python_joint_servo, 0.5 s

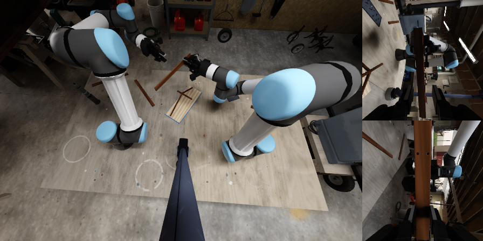R joints 19 11 133 222 54 82, 469 8 321, 56 81 -17, 8 15 99, 23. L joints -6 26 80 19 43 -91, 494 153 327, -60 -80 -3, -6 0 100, 34. Camera -103 4 839, 37 3 -93, 7 -100 0
right.servo_j([0.323, 0.195, 2.319, 3.873, 0.939, 1.428])
right.gripper.move(0.023)
left.servo_j([-0.102, 0.459, 1.394, 0.329, 0.752, -1.586])
left.gripper.move(0.034)

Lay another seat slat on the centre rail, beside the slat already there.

right.servo_j([0.370, -0.073, 2.169, 2.717, 1.183, 1.050])
right.gripper.move(0.013)
left.servo_j([-0.067, 0.396, 1.433, 0.747, 1.115, -1.731])
